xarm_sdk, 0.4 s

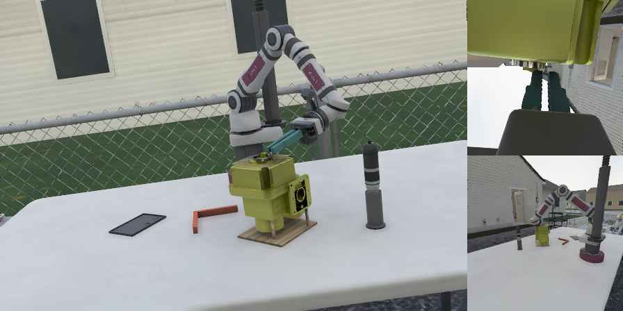R 488 54 980, 55 -80 -25, 82 57 0, 6. Camera 1689 -28 1258, -97 -2 -23, 2 99 -14
arm.set_servo_cartesian([487.8, 53.6, 979.9, 179.2, 75.8, 124.0])
arm.set_gripper_position(65)

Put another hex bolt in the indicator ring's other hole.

arm.set_servo_cartesian([487.8, 53.6, 980.1, 179.2, 75.8, 123.9])
arm.set_gripper_position(224)
